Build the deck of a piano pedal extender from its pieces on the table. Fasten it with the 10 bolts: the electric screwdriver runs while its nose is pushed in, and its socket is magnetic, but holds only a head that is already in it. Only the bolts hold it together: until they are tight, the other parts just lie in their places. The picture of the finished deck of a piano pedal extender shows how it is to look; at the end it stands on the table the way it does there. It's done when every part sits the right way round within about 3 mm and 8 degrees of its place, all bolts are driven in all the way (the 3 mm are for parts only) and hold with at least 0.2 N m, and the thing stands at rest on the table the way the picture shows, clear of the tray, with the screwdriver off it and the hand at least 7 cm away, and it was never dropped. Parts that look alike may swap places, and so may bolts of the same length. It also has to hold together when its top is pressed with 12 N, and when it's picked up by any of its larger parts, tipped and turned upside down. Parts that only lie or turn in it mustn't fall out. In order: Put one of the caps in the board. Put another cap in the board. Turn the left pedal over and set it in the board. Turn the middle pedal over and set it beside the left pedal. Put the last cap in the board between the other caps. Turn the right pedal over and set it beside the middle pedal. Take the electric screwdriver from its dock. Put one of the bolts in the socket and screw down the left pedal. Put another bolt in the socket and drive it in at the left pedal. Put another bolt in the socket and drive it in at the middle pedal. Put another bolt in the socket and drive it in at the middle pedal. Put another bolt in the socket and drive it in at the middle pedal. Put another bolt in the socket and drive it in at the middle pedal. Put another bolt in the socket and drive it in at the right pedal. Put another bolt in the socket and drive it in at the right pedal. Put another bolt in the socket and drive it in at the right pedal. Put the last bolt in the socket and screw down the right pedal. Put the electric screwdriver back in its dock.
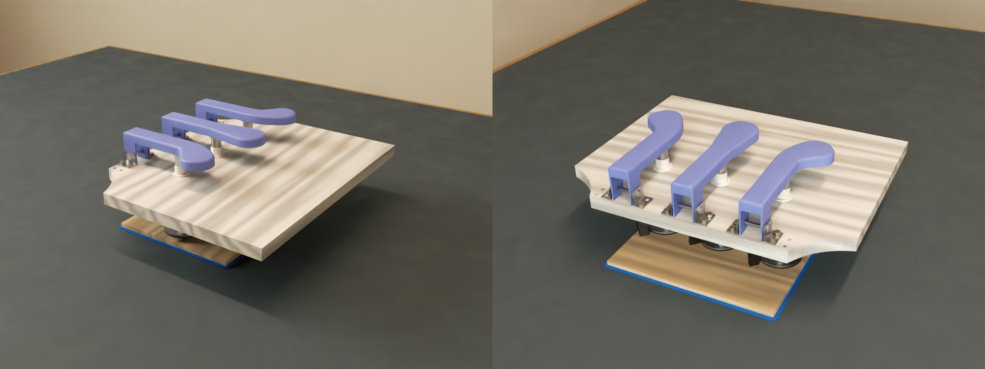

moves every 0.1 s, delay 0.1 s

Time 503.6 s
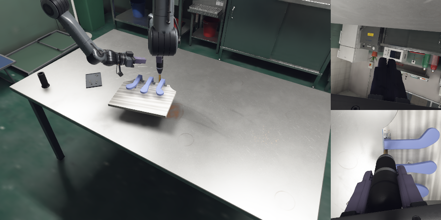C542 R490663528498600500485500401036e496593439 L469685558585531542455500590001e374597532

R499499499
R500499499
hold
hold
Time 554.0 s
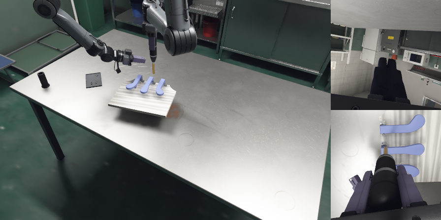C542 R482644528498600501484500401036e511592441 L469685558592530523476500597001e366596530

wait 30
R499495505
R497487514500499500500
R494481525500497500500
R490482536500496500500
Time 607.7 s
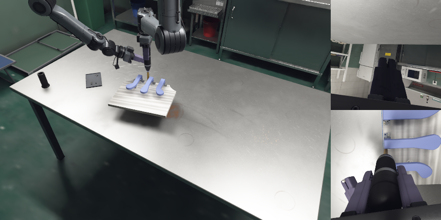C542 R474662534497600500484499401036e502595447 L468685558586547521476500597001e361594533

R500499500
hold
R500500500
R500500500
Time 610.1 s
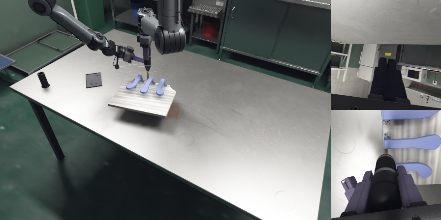C542 R474662534498600500484500401036e503595447 L468685558586547521476500597001e361594533

hold
R500503500
R500503500
hold
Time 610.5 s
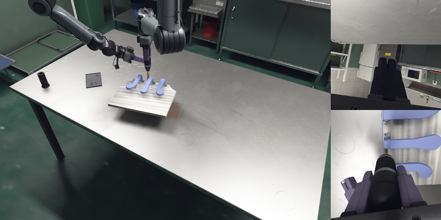C542 R474663534498600500484500401036e503595448 L468685558586547521476500597001e361594533

R500503500
hold
R500503500
hold
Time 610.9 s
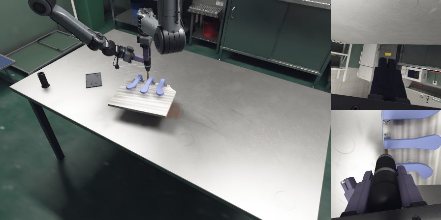C542 R474663534498600500484500401036e503595448 L469685558586547521476500597001e361594533

hold
hold
R500503500
hold
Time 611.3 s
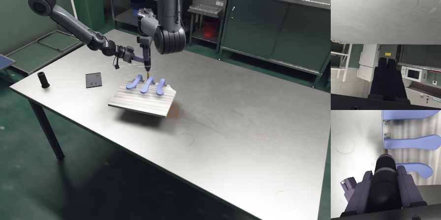C542 R474663534498600500484500401036e502595448 L469685558586547521476500597001e361594533

hold
hold
hold
hold
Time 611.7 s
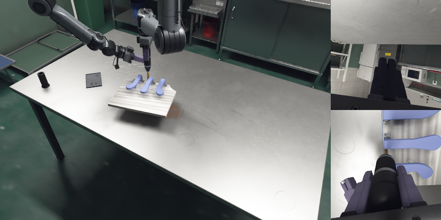C542 R474663534498600500484500401036e502595448 L469685558586547521476500597001e361594533

hold
hold
hold
hold
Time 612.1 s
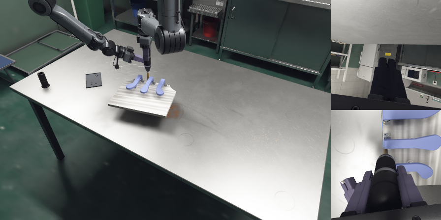C542 R474663534498600500484500401036e502595448 L469685558586547521476500597001e361594533

hold
R500501500
R500500500
R500499500
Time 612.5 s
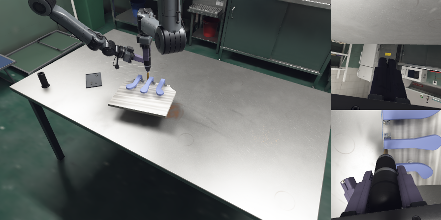C542 R474663534498600500484499401036e502595448 L469685558586547521476500597001e361594533

R500498500
hold
hold
R500500501
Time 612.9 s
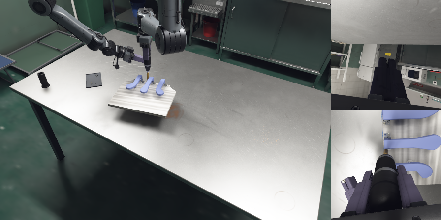C542 R474662533498600500484500401036e503595447 L468685558586547521476500597001e361594533

hold
hold
hold
hold
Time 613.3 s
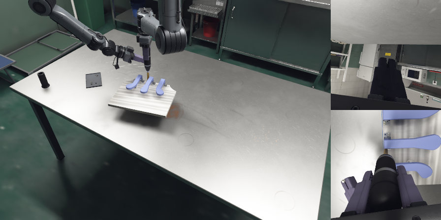C542 R474662534498600500484499401036e502595448 L468685558586547521476500597001e361594533

hold
hold
hold
hold
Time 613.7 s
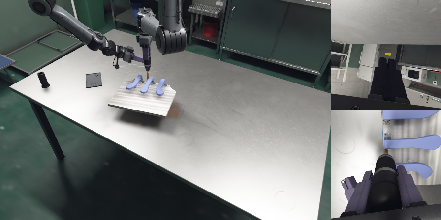C542 R474662534498600500484499401036e502595448 L468685558586547521476500597001e361594533

hold
hold
hold
hold
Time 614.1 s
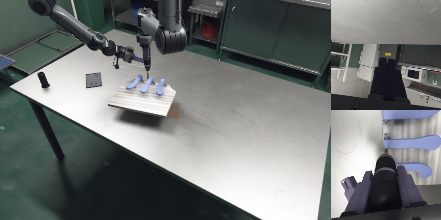C542 R474662534498600500484499401036e503595448 L468685558586547521476500597001e361594533

hold
hold
hold
hold
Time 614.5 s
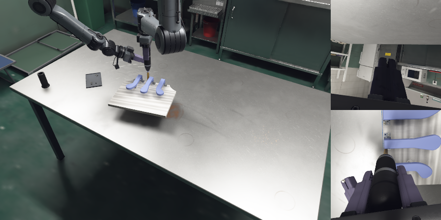C542 R474662534498600500484499401036e503595448 L468685558586547521476500597001e361594533

hold
hold
hold
hold
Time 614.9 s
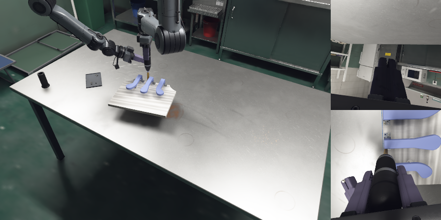C542 R474662534498600500484500401036e503595448 L468685558586547521476500597001e361594533

hold
hold
hold
hold
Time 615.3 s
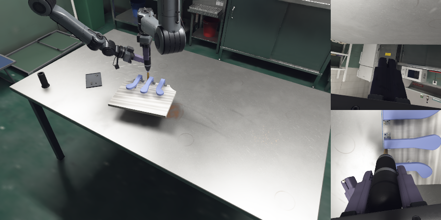C542 R474662534498600500484500401036e503595448 L468685558586547521476500597001e361594533

hold
hold
hold
hold
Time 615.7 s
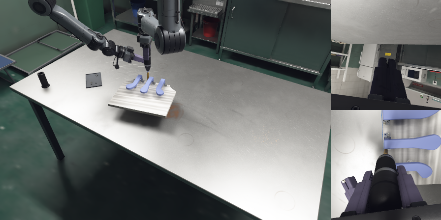C542 R474662534498600500484500401036e502595448 L468685558586547521476500597001e361594533

hold
hold
hold
hold
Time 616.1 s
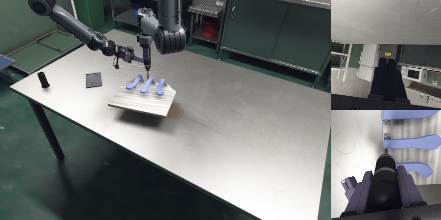C542 R474662534498600500484500401036e503595448 L468685558586547521476500597001e361594533

hold
R500499500
R500497500
R500496500
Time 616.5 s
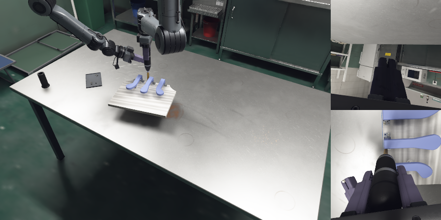C542 R474662533498600500484500401036e503595447 L468685558586547521476500597001e361594533

R500495501
R500495501
hold
hold
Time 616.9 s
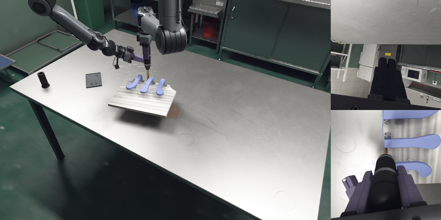C542 R474661534498600500484500401036e503595447 L468685558586547521476500597001e361594533

hold
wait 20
R500497500
R500485500
R501472501
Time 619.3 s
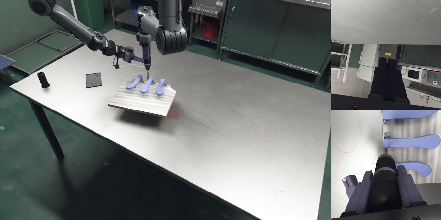C542 R474660533498600500484500401036e503595447 L468685558586547521476500597001e361594533

R501464505500499500500e514501509
R501461511
R503465522500497500500
R504470533500495500500
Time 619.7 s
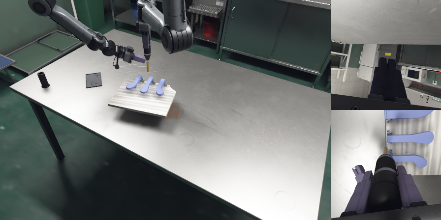C542 R474643538498600500487500401036e508596454 L469685558586547521476500597001e361594533

R501474536500495500500
R498479533500496500500
R492490525
R486500517
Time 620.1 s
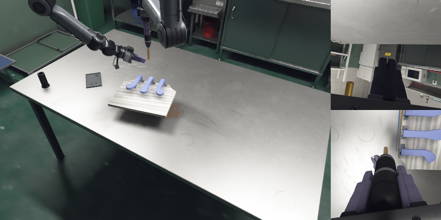C542 R474635551498600500492500400036e505598465 L468685558586547521476500597001e361594533

R489503509501500500500
hold
hold
hold
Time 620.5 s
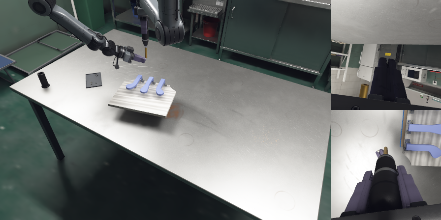C542 R471636554498600501492500400036e503598470 L468685558586547521476500597001e361594533

hold
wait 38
R500499501500498500500
R498501509500489500500
R496503517500482500500
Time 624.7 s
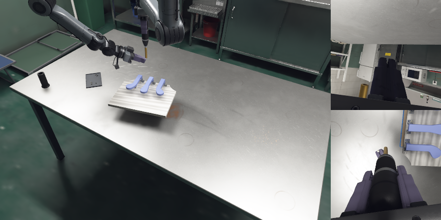C542 R470636555498600500496500400036e501598471 L468685558586547521476500597001e361594533

R496504516500483500500
R497504510500488500500
R499502505500494500500
L500499500
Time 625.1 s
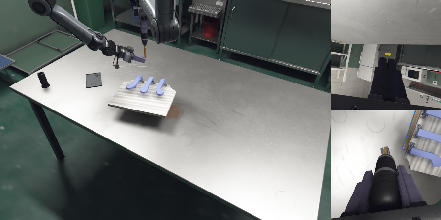C542 R469638560498600499518500402036e498598475 L468685558586547521476500597001e361594533

hold
hold
hold
hold
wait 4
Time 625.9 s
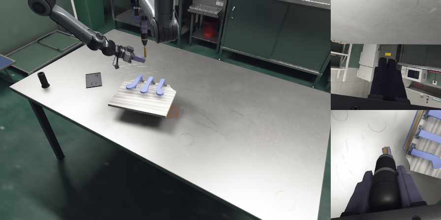C542 R469638561498600500518500402036e498598475 L468685558586547521476500597001e360594533

hold
hold
R500500500
hold
R500500500
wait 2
R500500500
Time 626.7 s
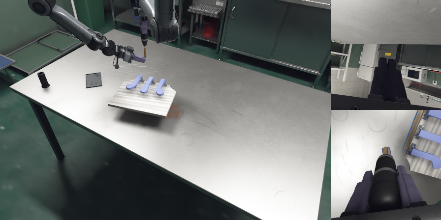C542 R469639560498600500518500402036e498598474 L468685558586547521476500597001e360594533

hold
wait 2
R500500500
hold
R500500500
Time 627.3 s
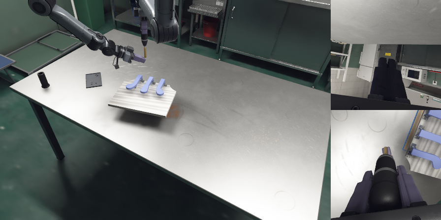C542 R469639560498600500518500402036e498598474 L468685558586547521476500597001e360594533

hold
hold
hold
R500500500
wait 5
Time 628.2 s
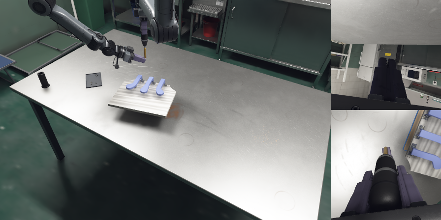C542 R469640560498600500518500402036e498598474 L468685558586547521476500597001e360594533

hold
hold
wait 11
L500500500500500500520
hold
